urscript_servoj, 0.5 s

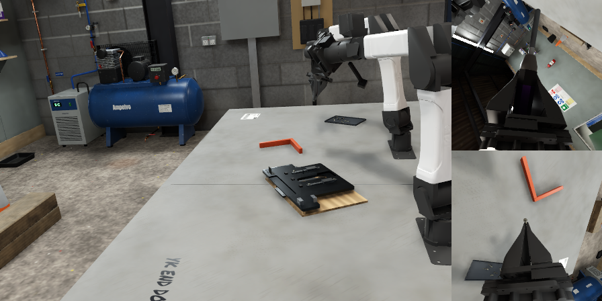R joints -41 9 90 73 66 37, 353 -428 164, 35 23 -91, 90 19 40, 2. L joints 61 3 94 3 106 34, 328 -144 321, 69 -70 -16, 55 66 -51, 30. Camera 276 1222 540, 25 -91 -32, -97 -23 -10
servoj([-0.7073, 0.1594, 1.5734, 1.2827, 1.1548, 0.6482]) # right
rq_move(249) # right
servoj([1.0704, 0.0461, 1.6459, 0.0489, 1.8417, 0.5898]) # left
rq_move(154) # left

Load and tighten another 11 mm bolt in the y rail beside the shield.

servoj([-0.5053, -0.0902, 1.8074, 1.2431, 0.9834, 1.0737]) # right
rq_move(255) # right
servoj([1.0706, 0.0461, 1.6461, 0.0376, 1.8443, 0.5909]) # left
rq_move(188) # left
